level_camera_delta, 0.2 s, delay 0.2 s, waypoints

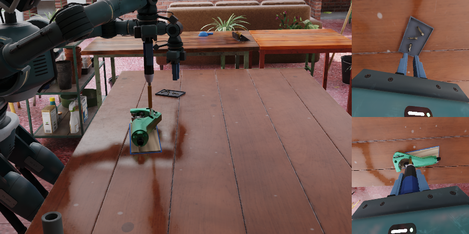R -97 331 1481, 0 100 0, 15 0 -99, 31. L -12 508 1927, 0 100 0, 30 0 95, 16. Base. Camera 591, -1 34 94, 100 2 0

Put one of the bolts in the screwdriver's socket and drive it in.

R500504501500500500469 L500499499500500500500 B500500500
